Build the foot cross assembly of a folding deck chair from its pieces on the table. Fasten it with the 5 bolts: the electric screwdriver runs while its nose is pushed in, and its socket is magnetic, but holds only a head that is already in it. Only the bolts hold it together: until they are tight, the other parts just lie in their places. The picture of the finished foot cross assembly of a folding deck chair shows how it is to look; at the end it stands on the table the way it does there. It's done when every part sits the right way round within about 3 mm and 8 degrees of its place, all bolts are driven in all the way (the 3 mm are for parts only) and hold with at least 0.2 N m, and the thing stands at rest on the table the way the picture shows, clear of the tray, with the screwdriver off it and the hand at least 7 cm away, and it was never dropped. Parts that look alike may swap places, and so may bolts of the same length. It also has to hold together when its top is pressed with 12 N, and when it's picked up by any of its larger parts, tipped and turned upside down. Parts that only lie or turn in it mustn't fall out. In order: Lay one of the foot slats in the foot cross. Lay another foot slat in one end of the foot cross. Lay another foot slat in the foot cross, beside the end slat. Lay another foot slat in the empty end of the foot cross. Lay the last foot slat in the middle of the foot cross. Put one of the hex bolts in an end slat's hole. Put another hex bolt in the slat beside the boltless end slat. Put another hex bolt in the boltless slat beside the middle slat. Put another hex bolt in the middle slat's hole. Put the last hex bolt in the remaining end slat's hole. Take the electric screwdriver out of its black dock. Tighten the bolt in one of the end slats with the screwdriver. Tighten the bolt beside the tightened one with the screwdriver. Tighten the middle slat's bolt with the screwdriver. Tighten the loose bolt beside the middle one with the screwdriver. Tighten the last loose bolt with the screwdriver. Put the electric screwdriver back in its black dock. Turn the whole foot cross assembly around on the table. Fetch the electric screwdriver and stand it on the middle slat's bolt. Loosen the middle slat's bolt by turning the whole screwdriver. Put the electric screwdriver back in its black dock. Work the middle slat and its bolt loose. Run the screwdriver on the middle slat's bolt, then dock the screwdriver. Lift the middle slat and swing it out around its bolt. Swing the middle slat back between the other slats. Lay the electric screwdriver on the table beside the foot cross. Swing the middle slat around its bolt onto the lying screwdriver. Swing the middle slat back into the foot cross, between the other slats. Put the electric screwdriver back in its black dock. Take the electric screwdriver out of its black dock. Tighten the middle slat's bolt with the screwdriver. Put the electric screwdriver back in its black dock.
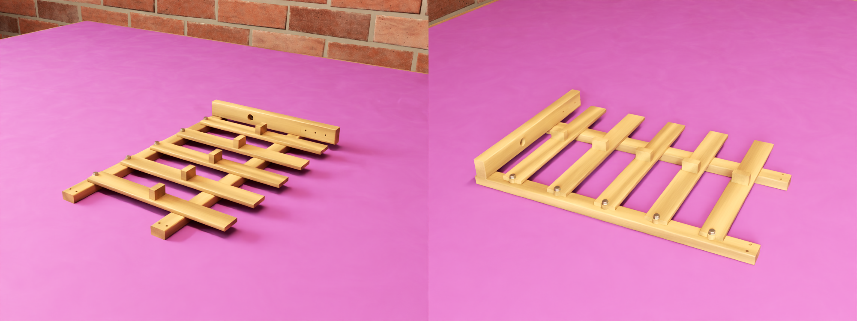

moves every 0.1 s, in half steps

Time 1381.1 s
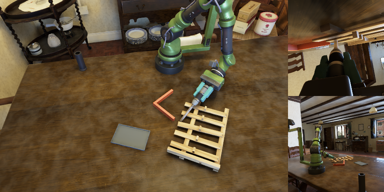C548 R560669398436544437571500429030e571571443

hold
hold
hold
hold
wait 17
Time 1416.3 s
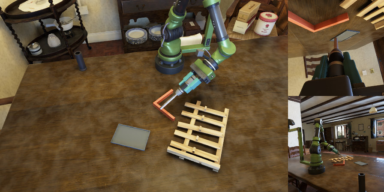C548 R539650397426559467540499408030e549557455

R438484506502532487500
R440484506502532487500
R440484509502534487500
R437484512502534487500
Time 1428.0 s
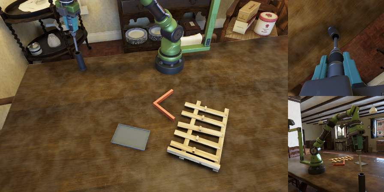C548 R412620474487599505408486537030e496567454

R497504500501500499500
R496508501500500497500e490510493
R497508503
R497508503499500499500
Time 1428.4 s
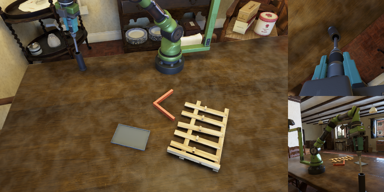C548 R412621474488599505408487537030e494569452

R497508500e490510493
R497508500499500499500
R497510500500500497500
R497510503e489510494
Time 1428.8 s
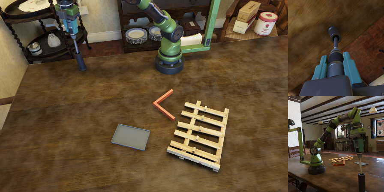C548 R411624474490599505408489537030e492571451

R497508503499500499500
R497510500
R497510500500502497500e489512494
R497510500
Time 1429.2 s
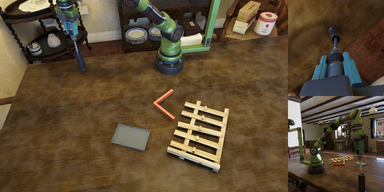C548 R410626474492600504408491538030e490573450

R499510501499500499500
R497510503e490510495
R496508501499500499500
R497508500500500497500
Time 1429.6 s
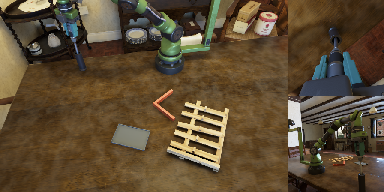C548 R410628475493600503408492538030e488575449

R499510501e492510494
R499510501499500499500
R499510499e493510493
R499510501
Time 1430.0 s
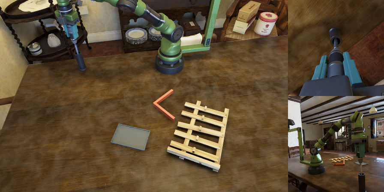C548 R409631475494600503408493538030e486577448

R499510501500500497500
R500510500e493510496
R500510500
R499510501
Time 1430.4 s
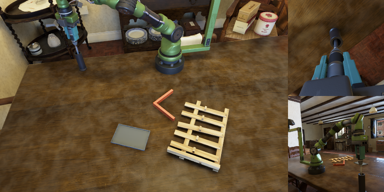C548 R409633475495600503408495538030e485579447

R499508501499500499500
R497508500
R497510500
R499510501
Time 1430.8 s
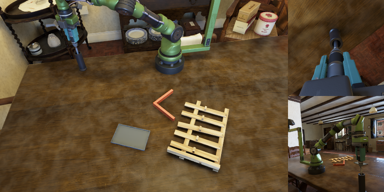C548 R409636475496600502408495538030e484580447

R499510501499500499500
R500510500e492512494
R500510500
R500510500
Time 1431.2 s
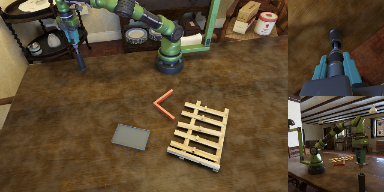C548 R408638475497600502408496538030e483582446

R499508501501500499500e493512496
R497508500
R497510500499498499500
R499510501
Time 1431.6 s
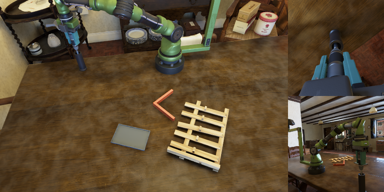C548 R408641475498600501407498537030e482584445

R500508500
R500510500
R500510500
R500510500
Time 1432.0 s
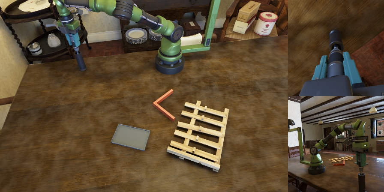C548 R408643475498600501407498537030e481584445

R499510501499500499500
R499510501
R499508501
R500510500
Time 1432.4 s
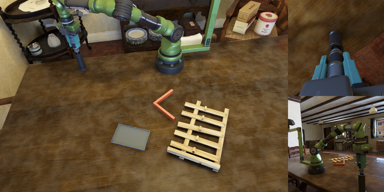C548 R408646476498600501407498537030e480585445

R500510500
R500510500
R499510501e495512494
R499510501501500499500
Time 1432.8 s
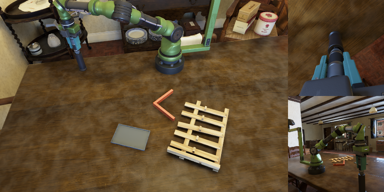C548 R408648476499600501407499537030e480587444

R500508500
hold
R500502500
hold
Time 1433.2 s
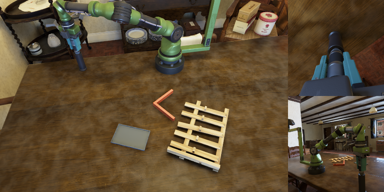C548 R408649476499600501407499537030e479588444

R500500500
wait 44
R500500500
R500502500
hold
hold
hold
hold
hold
hold
hold
hold
hold
hold
hold
hold
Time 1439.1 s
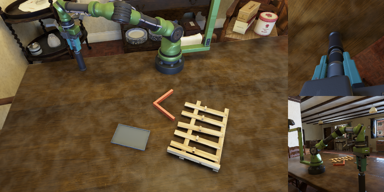C548 R407650476499600501407499537030e479588444

hold
hold
R501500501499500499531
hold
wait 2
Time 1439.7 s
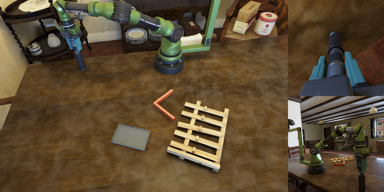C548 R408650476500600500407499537043e479588444

hold
hold
hold
R499498499501500501500
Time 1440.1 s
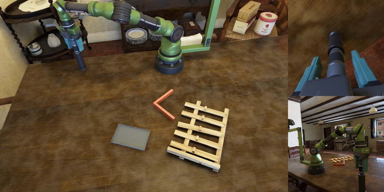C548 R408650476500600500407500537061e479588444

R501492499
R501480499503500506500
R501470501503500509500
R503462500504500510500
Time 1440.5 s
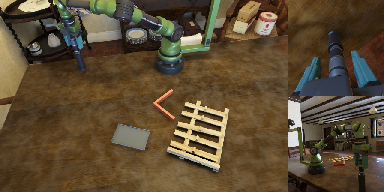C548 R408645476495600502407494537061e482585443

R503456500505500512500
R504452499505500514500
R506450497505502514500
R507454496504500510500e526484490
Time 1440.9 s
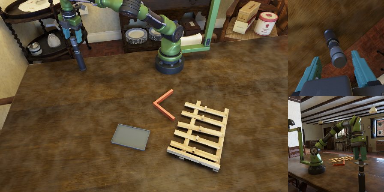C548 R409634475484599506409483537061e489580441

R506460497
R506470497501500501500
R501478499
R501488499
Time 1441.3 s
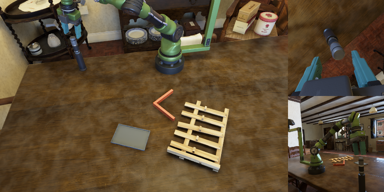C548 R410628475483598507409481537061e491577441

hold
hold
hold
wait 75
R503500497
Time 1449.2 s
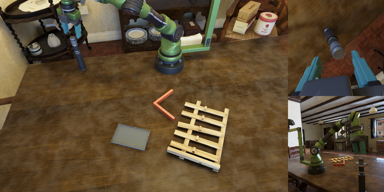C548 R410628475483598507409482537061e491577441

R507502493
R522506485499496499500
R538510476499492499500
R557512461500490497500e558482471
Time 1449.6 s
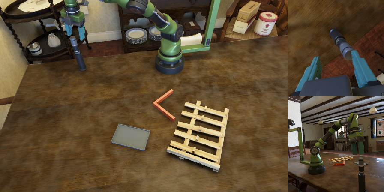C548 R416629470483598506407482533061e496575439

R573514449500488497460
R581516446500486497460
R584516446499486496460e586480478
R584518444499486496500
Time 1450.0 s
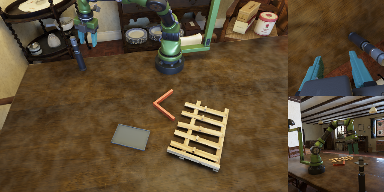C548 R434633458484599504404484523046e514570433

R583520442499486496463
R583520442500486497500e585496486
R584518444500484497500
R583516442500484494500e584508490
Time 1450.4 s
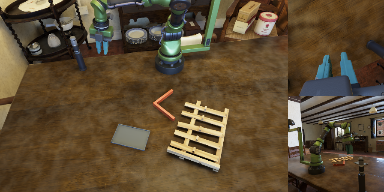C548 R453637446486599502402485512016e534569430

R583514439500486494500
R583516439499486496500
R584518441500486497500e582520500
R584518441502486496500
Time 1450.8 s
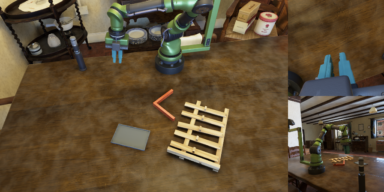C548 R471640432487599501401487501016e553572429

R583518439500486494500e576524506
R581518441499484496500
R580518442500484497500
R580520442500486497500e563528515
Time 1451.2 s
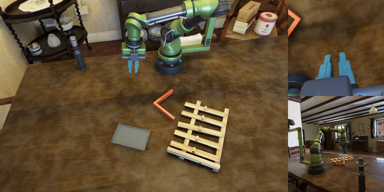C548 R489644419490599499401490490016e569578432

R581520443500486494500
R584518444500486494500
R584516444500486497500e554530523
R584520441500484497500
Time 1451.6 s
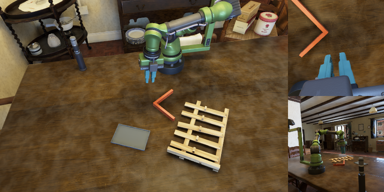C548 R508649407492600499403492479016e582584436

R583520439500484497500
R584520441500486497500e536528518
R583518445500486497500
R581518443499486496500e527526511
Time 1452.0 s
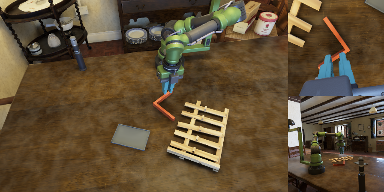C548 R526653394494600499405494468016e591590441

R581520443499484496500
R583520445502484496500
R584518446502486496500e517526503
R584516446500486497500
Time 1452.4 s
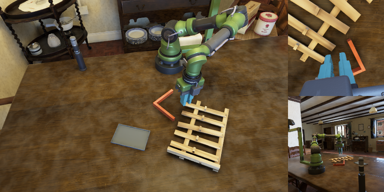C548 R545657381496600499410496457016e595596442

R585516445500486497500
R586518442500486497500e507528490
R586524442500486497500
R584536444500484497500
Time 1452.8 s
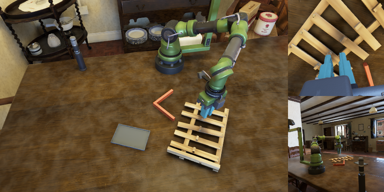C548 R564662369498600500415498447016e597602440

R581544443500486497500e502544476
R567548451500488497500
R549546462500490497500
R531536477
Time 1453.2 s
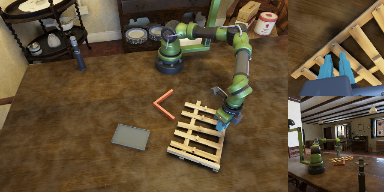C548 R578673359500600501420500440016e597611435

R513526488499498499500
R504514493
R500508497
hold
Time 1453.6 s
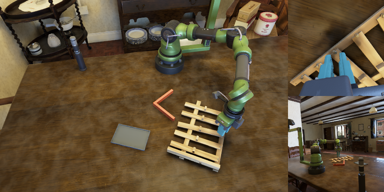C548 R579676358500600500420500440016e597614434

hold
hold
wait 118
Re497490500
Re489462500
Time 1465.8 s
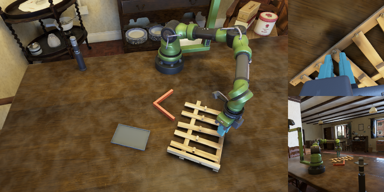C548 R579676358500600500420500440016e597613434

Re479442498
Re473440498
Re469442496
R500500500e466446493
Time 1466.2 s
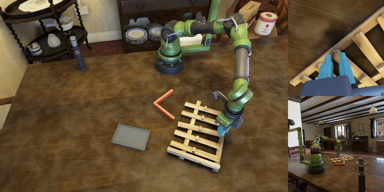C548 R579676358500600500420500440016e591600433

Re462450492
Re461454490
Re458460490
Re457464489
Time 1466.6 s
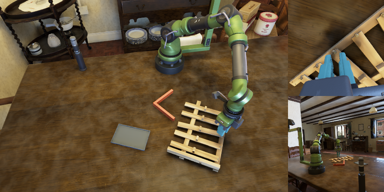C548 R579676358500600500420500440016e582590431

Re455468487
Re455472487
Re455476487
Re457480486
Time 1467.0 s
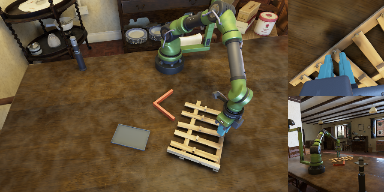C548 R579676358500600500420500440016e572584428

Re457484486
Re468488489
hold
hold
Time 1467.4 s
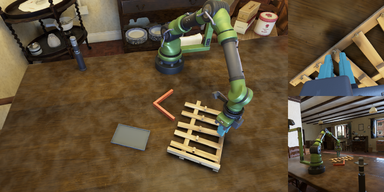C548 R579676358500600500420500440016e566581426

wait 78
R500502500
R500504500
R500506500
R500508500
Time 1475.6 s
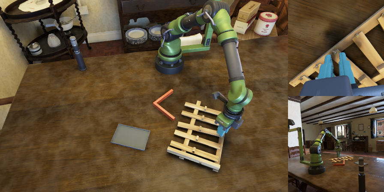C548 R579677358500600500420500440016e566582425

R500510500
R500510500
R500508500
R500508500
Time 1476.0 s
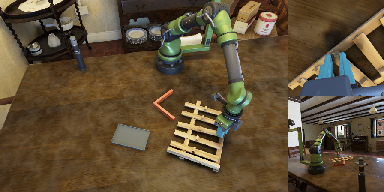C548 R579679358500600501420500440016e566583425

hold
R499502501
hold
R500500500
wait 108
R499502501
